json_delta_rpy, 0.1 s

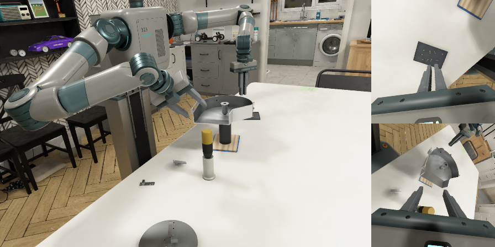R 486 -247 246, 12 72 -68, 77 37 52, 64. L 451 292 135, 0 1 -100, -63 -78 0, 10. Base. Camera 925 -927 563, -52 74 -42, 83 55 -8

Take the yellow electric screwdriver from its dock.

{"right": {"position": {"x": 3.7, "y": -1.1, "z": -0.2}, "rotation": {"roll": -3.2, "pitch": -2.7, "yaw": 4.0}}, "left": {"position": {"x": -1.7, "y": 7.9, "z": -3.7}, "rotation": {"roll": -0.1, "pitch": 0.1, "yaw": -0.9}}}
